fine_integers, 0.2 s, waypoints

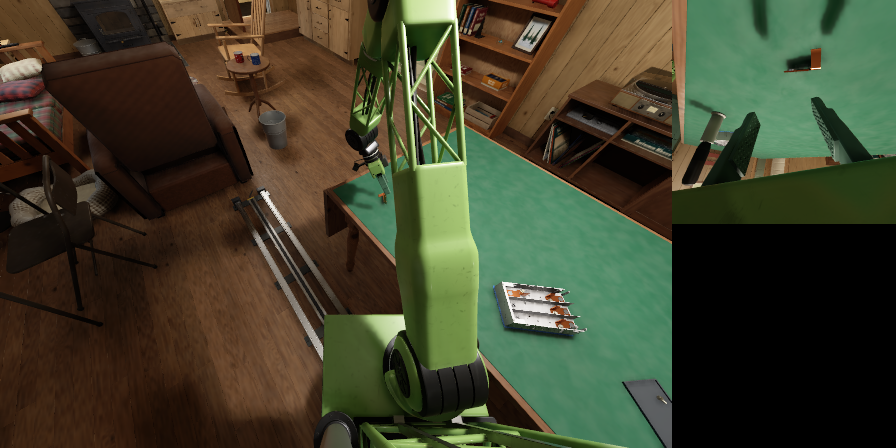R 699 -12 99, -24 -48 -85, 97 -6 -24, 69. Base. Head 0 54. Camera 13 194 790, 59 0 -81, 0 -100 0
69936,-1216,9877,20210,20216,-7843,6857,0,0,0,-10,9440

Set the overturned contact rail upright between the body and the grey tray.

70940,-1313,9855,18660,18429,-8566,6857,4,2,2,-8,9442
